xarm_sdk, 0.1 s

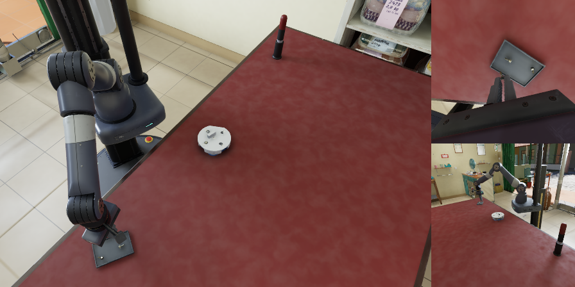R 549 -208 57, -12 8 -99, 61 -78 -13, 8. Base. Camera 1037 -154 966, -52 34 -78, 54 84 0
arm.set_servo_cartesian([548.7, -208.2, 56.7, -172.3, 2.8, 38.6])
arm.set_gripper_position(64)
base.move(0.0, 0.0, 0.0)

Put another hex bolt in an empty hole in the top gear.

arm.set_servo_cartesian([539.0, -167.6, 67.8, -168.5, 8.6, 33.9])
arm.set_gripper_position(0)
base.move(0.1, -0.1, 0.0)
